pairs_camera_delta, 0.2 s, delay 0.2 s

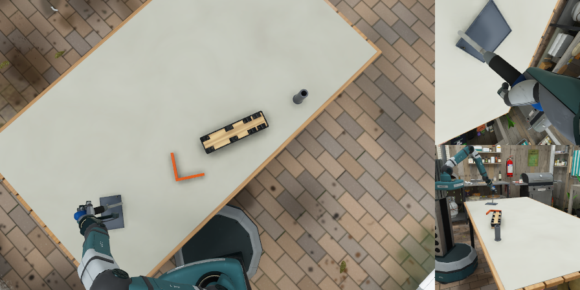R -542 221 1203, -42 -76 49, -47 65 60, 0, tips 36 63 102, 19 35 71, 5 36 69. Base. Camera 1386, 1 -11 -99

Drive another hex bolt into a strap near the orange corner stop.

position x=-33 y=+35 z=+20 rotation rx=-0.1 ry=+12.2 rz=-12.7 thumb thumb_x=-2 thumb_y=+2 thumb_z=-1 index index_x=+1 index_y=+10 index_z=-13 middle middle_x=+1 middle_y=+9 middle_z=-15 | base forward=+0 left=+0 turn_left=+0.0
